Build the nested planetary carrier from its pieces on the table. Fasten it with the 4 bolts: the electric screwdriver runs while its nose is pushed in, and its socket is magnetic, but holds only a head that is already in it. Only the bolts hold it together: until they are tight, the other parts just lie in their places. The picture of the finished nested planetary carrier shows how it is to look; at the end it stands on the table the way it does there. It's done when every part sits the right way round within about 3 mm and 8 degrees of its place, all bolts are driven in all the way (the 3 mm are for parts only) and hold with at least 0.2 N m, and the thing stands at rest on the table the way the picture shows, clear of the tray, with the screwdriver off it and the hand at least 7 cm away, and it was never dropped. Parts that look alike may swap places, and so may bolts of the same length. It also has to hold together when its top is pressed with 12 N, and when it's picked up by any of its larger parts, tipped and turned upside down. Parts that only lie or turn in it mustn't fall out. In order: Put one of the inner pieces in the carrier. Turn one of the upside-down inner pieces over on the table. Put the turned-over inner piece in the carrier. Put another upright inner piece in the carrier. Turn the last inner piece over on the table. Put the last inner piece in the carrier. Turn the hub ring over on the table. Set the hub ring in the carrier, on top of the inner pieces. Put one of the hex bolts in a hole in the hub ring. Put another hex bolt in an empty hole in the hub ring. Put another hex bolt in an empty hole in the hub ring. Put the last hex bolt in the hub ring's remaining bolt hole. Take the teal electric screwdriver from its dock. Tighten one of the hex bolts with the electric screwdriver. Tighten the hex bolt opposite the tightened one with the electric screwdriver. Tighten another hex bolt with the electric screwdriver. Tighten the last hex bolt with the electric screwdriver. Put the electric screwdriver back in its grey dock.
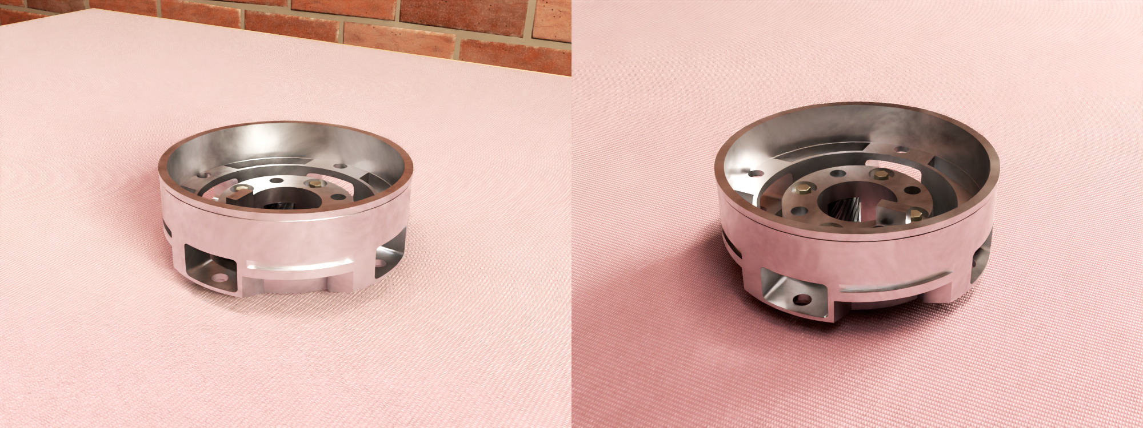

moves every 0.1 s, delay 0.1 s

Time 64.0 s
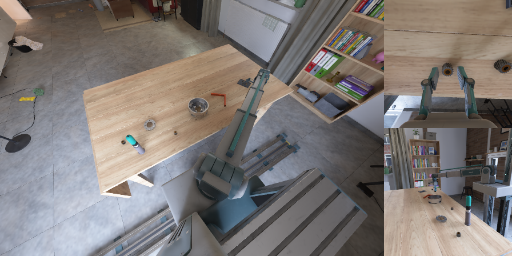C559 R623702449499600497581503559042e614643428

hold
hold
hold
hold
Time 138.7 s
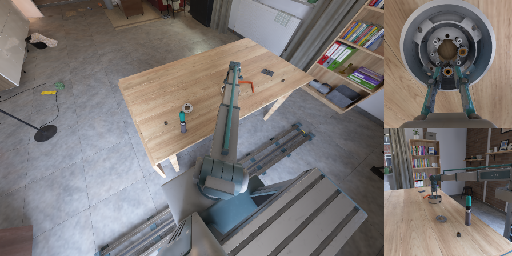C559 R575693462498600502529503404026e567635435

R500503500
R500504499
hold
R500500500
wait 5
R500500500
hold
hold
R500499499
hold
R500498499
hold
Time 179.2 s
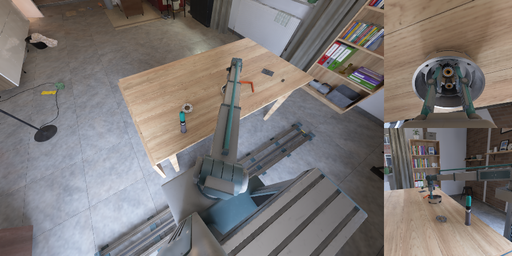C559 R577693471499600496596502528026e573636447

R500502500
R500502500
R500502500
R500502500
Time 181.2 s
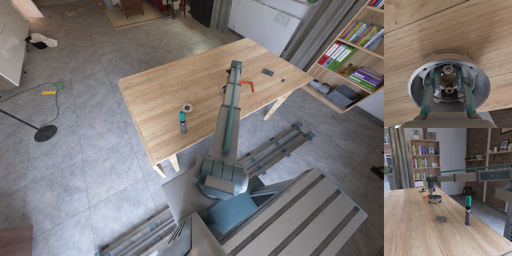C559 R577697471498600498596502528033e573639446

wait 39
R500497500
R500493500
R500482500
R500471499
R500463499
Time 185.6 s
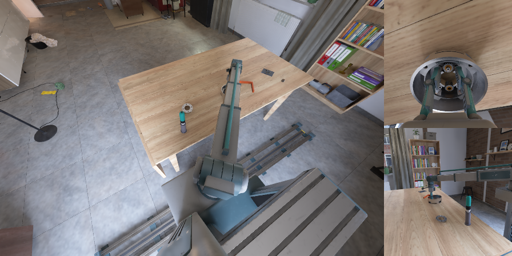C559 R577693471498600498596502528033e573635446

R499459499
R499465499
R499473500
R500484500
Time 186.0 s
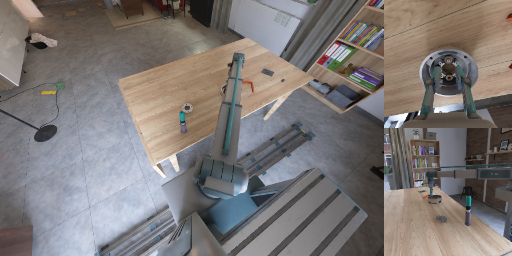C559 R577681471498600498596502528033e573625446

hold
hold
R500498500
R500499500
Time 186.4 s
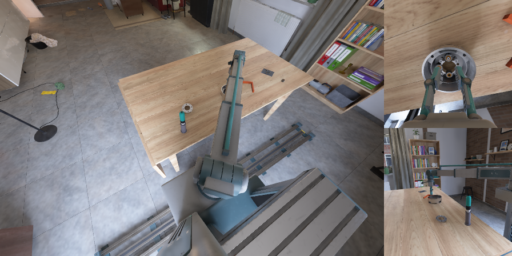C559 R577679471498600498596502528033e573623446

hold
hold
B500498500
B501492500
B501484500
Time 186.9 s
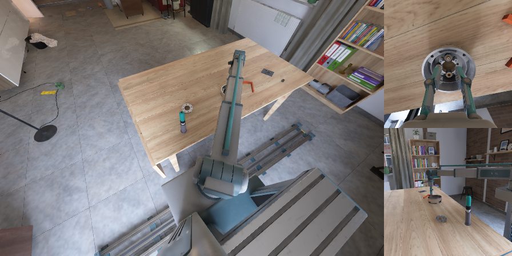C559 R578679471498600498596502528033e574623446

B500474500
B500465500
B500457500
B500450500
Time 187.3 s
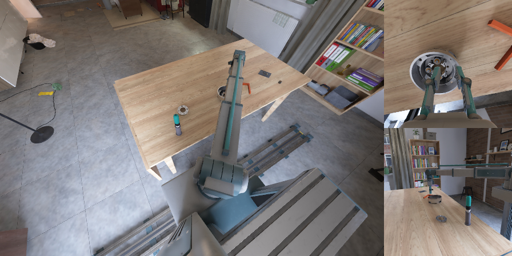C558 R581678476499600498596502529033e578623451

B501444500
B501439500
R500501501 B500435499
B500432499
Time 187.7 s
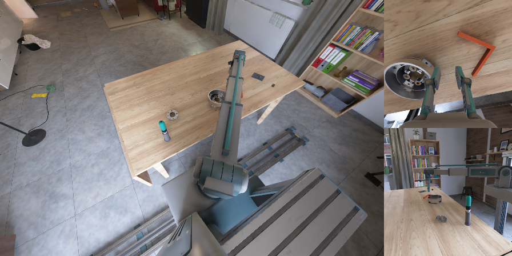C559 R585678475498600498596502528033e581623450

B501431500
B501431500
B500432500
B500435500
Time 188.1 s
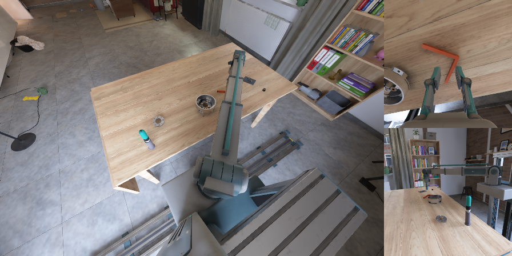C558 R589678474498600498596502528033e585622449

B501439500
B501444500
B500449500
B500456500
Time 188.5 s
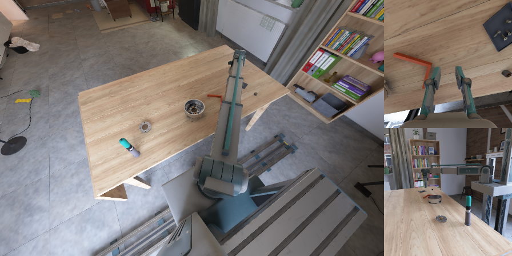C559 R584676473498600498596502528033e580620448

B501464500
B500472500
B500481500
B501491500
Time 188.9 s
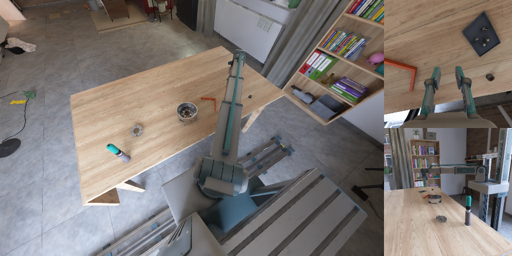C559 R581683470498600498596502529033e577628445

hold
hold
hold
hold
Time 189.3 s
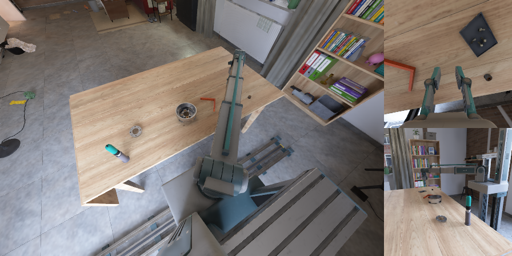C559 R576684474498600498596502530033e572629449

hold
hold
hold
hold
hold
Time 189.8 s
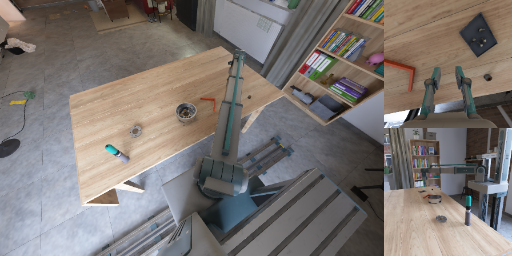C559 R578678472498600498595502530033e574622447

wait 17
R500499500
R500495500
R501489499
R502480499
R506476497501500500505
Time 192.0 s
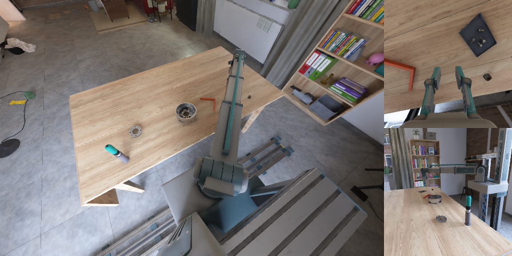C559 R578676472498600498595502530033e574620446

R515480495503500501500
R525491492506500502512
R537506490509500503500
R545518488510500503506
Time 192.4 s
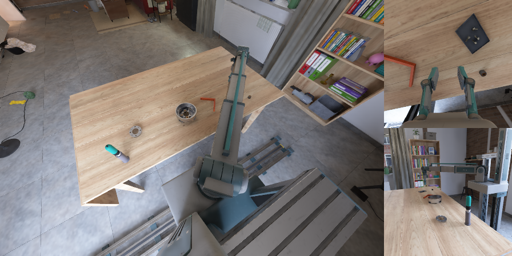C559 R583671470497600502595502530045e581616442

R553526486512500503500
R557529485513500503507
R559530483514500503500
R560529483514500503506
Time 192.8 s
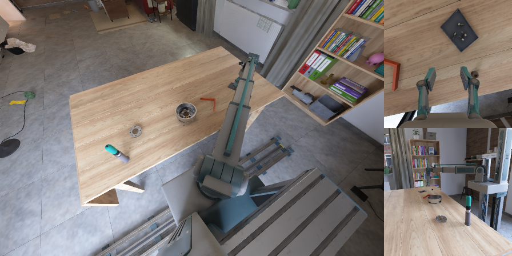C559 R600678466493599515595502530060e598625431

R559529483513500503500
R556530484512500503500
R546532487510500503503
R534532491508500502500
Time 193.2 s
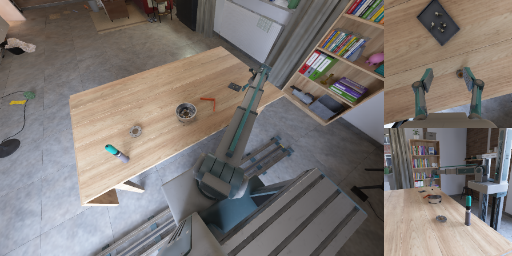C559 R618688460489595528595502531069e616635420

R520528495
R509521498
R503512499
hold
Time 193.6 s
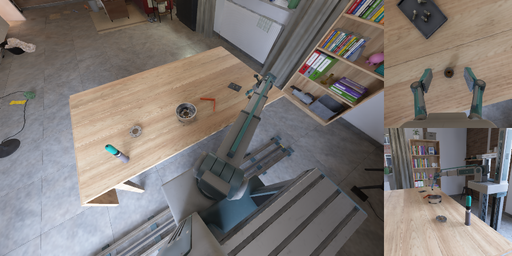C559 R625696459488593533595501531070e620642417

R500502500
hold
hold
hold
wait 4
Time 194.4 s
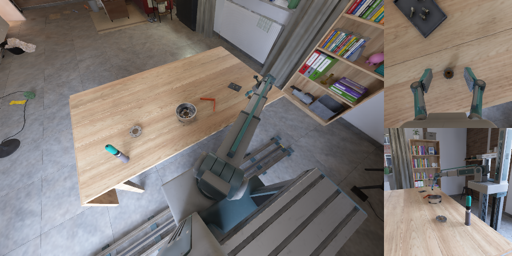C559 R625697459488593533595501531070e620643417

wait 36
R500500500500500500503
R500500499501499501503
R500500499502498501494
R501499498503495502500
R501499498504491503484
R502499498506487503500
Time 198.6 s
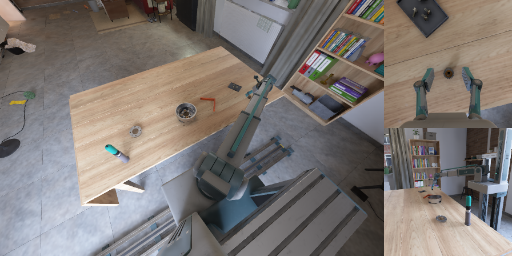C559 R625697458485592535594502535056e622643416

R503500497508484504494
R502500497509483505500
R502500496509484505497
R502500497509486504500
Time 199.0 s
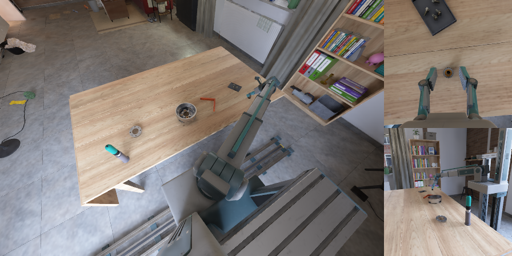C559 R626697456474588540586503551046e628646413

R501501497508488503496
R500507499506491502500
R500514499
R500517499
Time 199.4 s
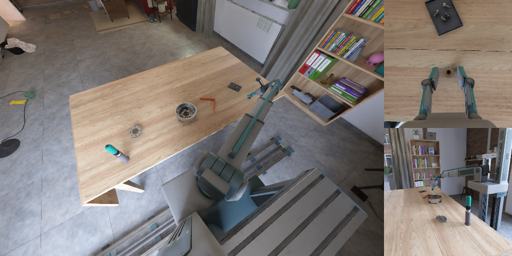C559 R626698455467584543579501561042e632649411

R501515499
R501509500
hold
R500502500500500500503
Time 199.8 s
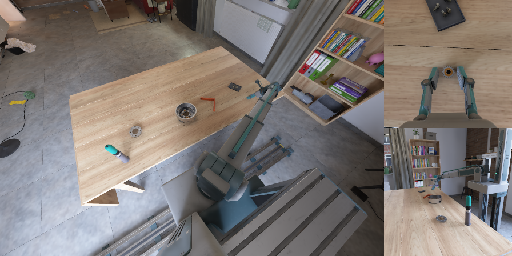C559 R627702455466584543579501561042e633653411

R500501500500500500473
hold
hold
hold
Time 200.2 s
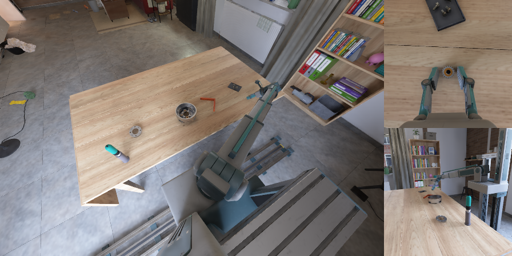C559 R627702455466584543579501561027e633653411

hold
hold
hold
hold
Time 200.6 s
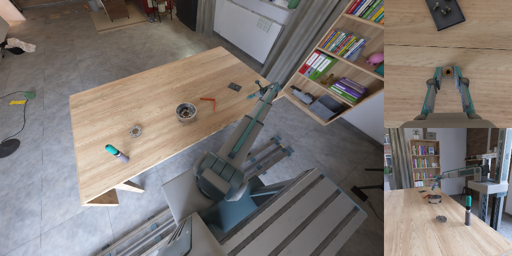C559 R627702455466584543579501561026e633653411

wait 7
R500499500499500499500
R500498500497500498500
R500497501494500496500
R500496501491500494500
R499496502488500491500
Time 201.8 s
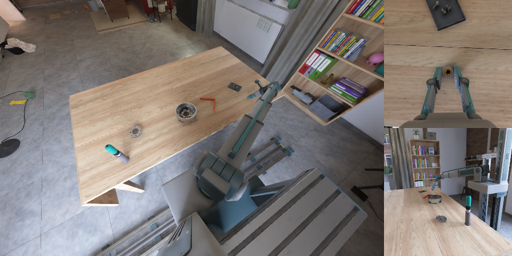C559 R627702455468586539579501561026e631650413

R499496502484500489500
R498496502482500487500
R499497502481500486500
R499497503480500486500
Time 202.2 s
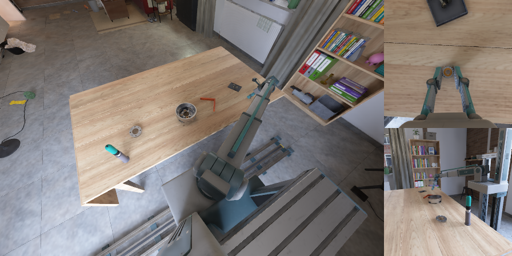C559 R626701456479595524579502561026e625645422

R499497503480500486500
R499497503480500486500
R498498502480500485500
R498498502480500485500
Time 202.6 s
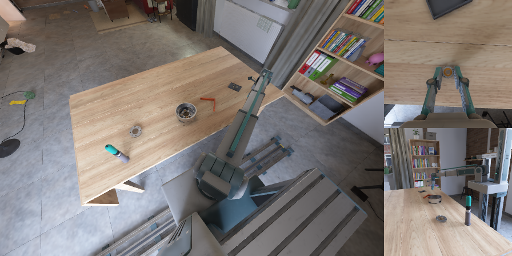C559 R625701457495600503579502561026e618642434

R498498502480500485500
R499499502480500486500
R499500502480500486500
R499501502480500486500
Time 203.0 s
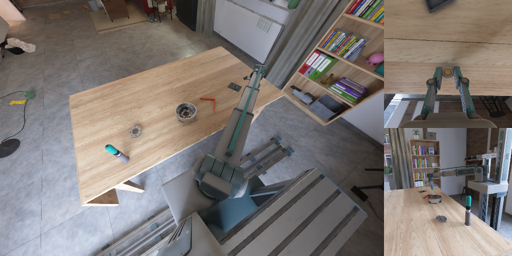C559 R625701458511598481580503560026e609643446

R498501502480500486500
R498501502480500486500
R498501502480500486500
R499502502480500485500
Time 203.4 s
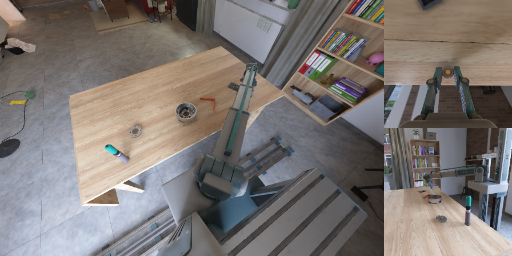C559 R624702459526588461580503560026e602649458

R499502502480500485500
R498503502480500486500
R498503502480500486500
R498504502482500487500
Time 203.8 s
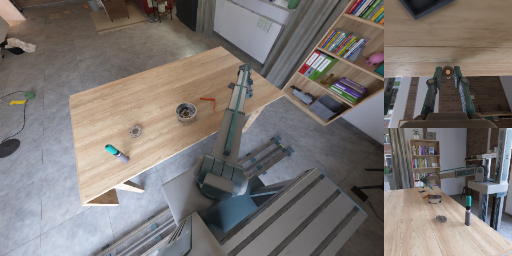C559 R624703459539572443581503559026e595658468

R499504501485500489500
R500505501489500492500
R500504501492500495514
R500502500496500497510
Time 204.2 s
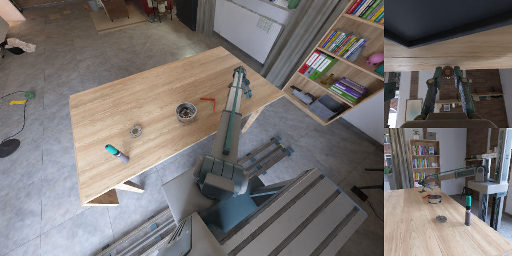C559 R623705460546557433581503558026e592666474

R500501500
hold
hold
hold
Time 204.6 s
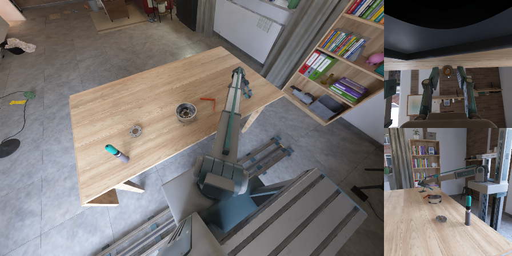C559 R623705460548555431581503558040e591667474

hold
R500500500501500501500
R500500499502500502500
R500499499505500504500
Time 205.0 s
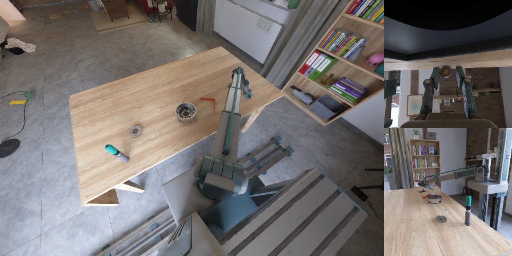C559 R623705460547555431581503558036e592667474

R501498499509500506500
R501497499513500509500
R500496498516500511500
R500495498518500513500
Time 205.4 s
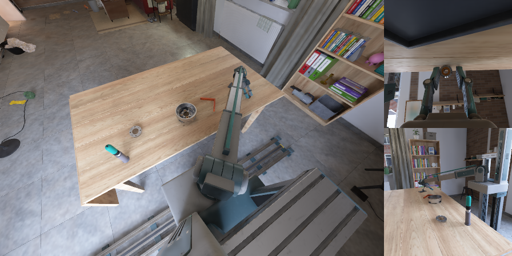C559 R624705460543565437581503559036e595660469

R501496498519500514500
R502497498520500514500
R502497498520500514500
R502497498520500514500
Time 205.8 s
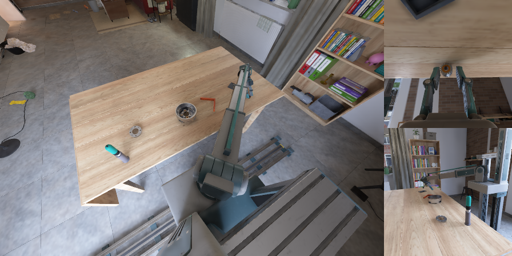C559 R624703459532582453580503559036e601651460

R502498498520500515500
R502498498520500515500
R502498497520500514500
R501499497520500514500
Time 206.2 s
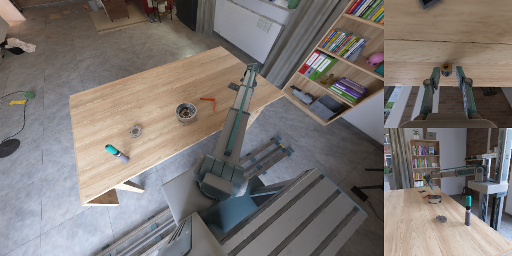C559 R625702458517594472580503560036e608645448

R502500497520500514500
R502501498520500514500
R502501497520500514500
R501501498521500515500
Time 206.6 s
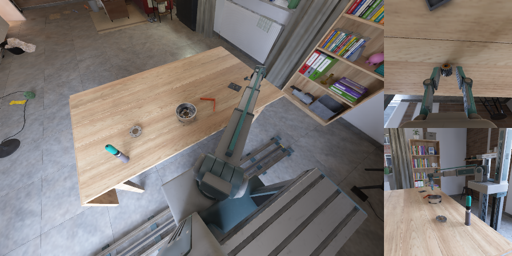C559 R625701457502600493579503561036e616643436

R502502497521500515500
R502502498520500515500
R502503498520500514500
R502502498520500514500
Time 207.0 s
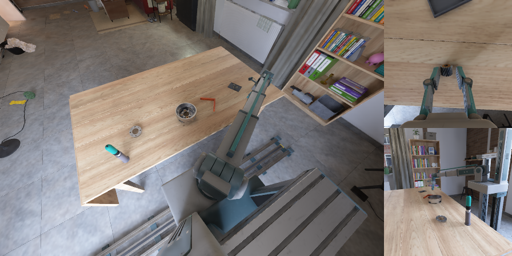C559 R626701456485598515579502561036e625645424

R502502498520500513500
R502501498518501512500
R501502499515500511500
R501501499511500508500
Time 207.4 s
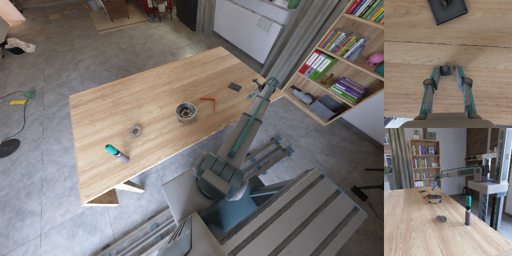C559 R627702455472589535579501561036e631650414

R500501500508500506500
hold
hold
hold
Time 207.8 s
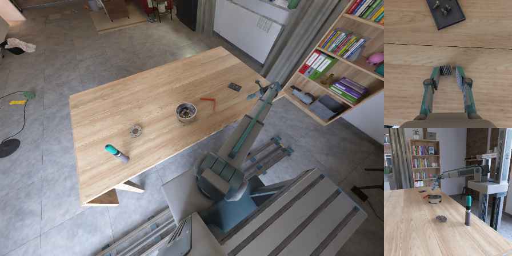C559 R627702455466584542579501561036e633652411

R500500500500500500479
hold
hold
hold
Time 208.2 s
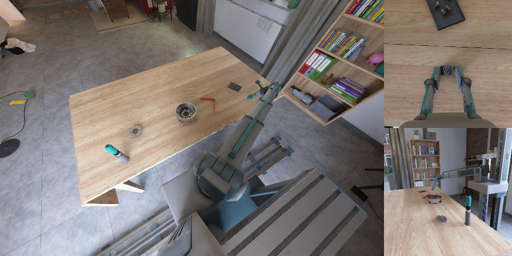C559 R627702455466584543579501561027e633652411

hold
hold
hold
hold
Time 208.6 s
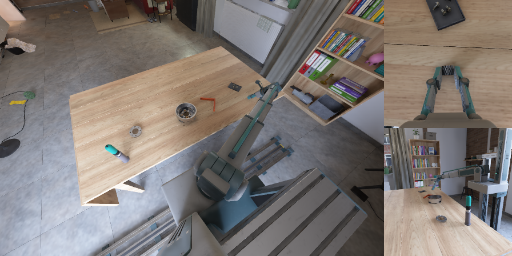C559 R627702455466584543579501561026e633652411

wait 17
R500499500499500499500
R500498500497500498500
R499496500493500495500
R499495501490500493500
R498495501486500490500
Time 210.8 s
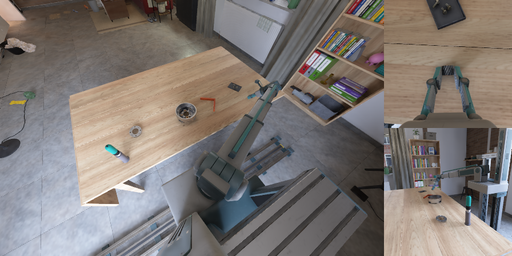C559 R627701455470588538579501561026e631650413

R499496502483500488500
R498497502481500487500
R499497502481500486500
R499497502480500486500
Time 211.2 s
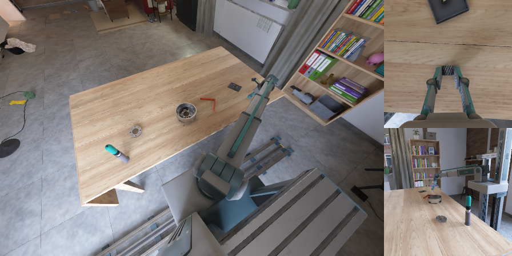C559 R626701456482596520579502561026e625644423

R499497502480500485500
R498498502480500485500
R498499502480500485500
R498499502480500486500
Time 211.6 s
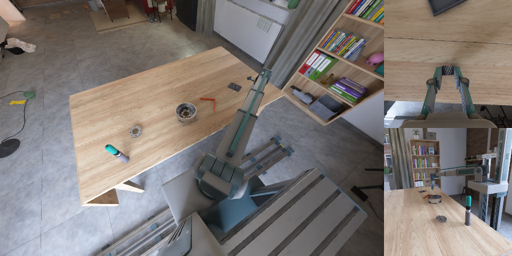C559 R625700457499600498579502561026e617642434

R499499503480500486500
R499500502480500486500
R499500502480500486500
R498501502480500486500
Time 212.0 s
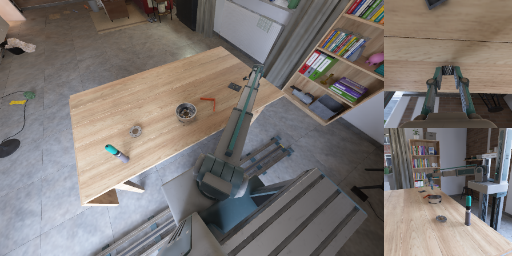C559 R625701458514596477580503560026e609644447

R498501503480500485500
R498502502480500485500
R498502502480500485500
R498502502480500486500
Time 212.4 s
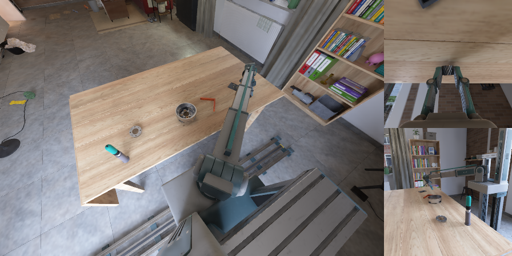C559 R624702458529585457580503560026e601650458

R498502503480500486500
R498503502481500486500
R498503502481500486500
R498503502483500488500
